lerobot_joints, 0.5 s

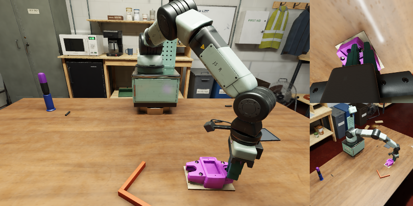R joints -9 70 25 67 -32 49 -27, 562 201 823, -1 1 -100, 92 -39 -1, 12. Camera 877 -56 1187, -91 6 -41, 5 100 3
{"j1.pos": -9.0, "j2.pos": 70.0, "j3.pos": 25.4, "j4.pos": 67.5, "j5.pos": -31.9, "j6.pos": 49.3, "j7.pos": -27.0, "grip.pos": 13}

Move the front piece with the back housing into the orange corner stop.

{"j1.pos": -9.2, "j2.pos": 70.1, "j3.pos": 25.2, "j4.pos": 67.9, "j5.pos": -32.0, "j6.pos": 48.8, "j7.pos": -26.7, "grip.pos": 13}
